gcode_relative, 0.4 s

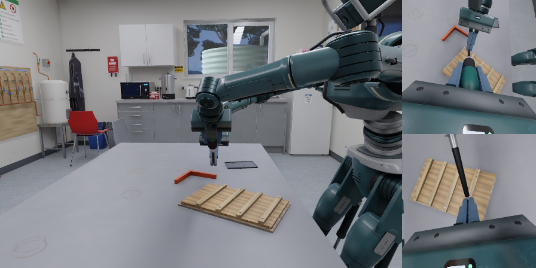R 548 32 122, 1 60 -80, 100 1 2, 2. L 549 159 235, -1 -71 -70, -100 1 0, 30. Base. Camera 529 948 404, 7 -98 -19, -100 -7 -1

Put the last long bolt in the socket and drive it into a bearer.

T1 G91 G1 X-0.1 Y0.3 Z0.7 A0.1 B0.5 C-0.5 S0.1
T2 G91 G1 X0.0 Y-5.8 Z-6.1 A0.0 B0.0 C0.0 S0.0
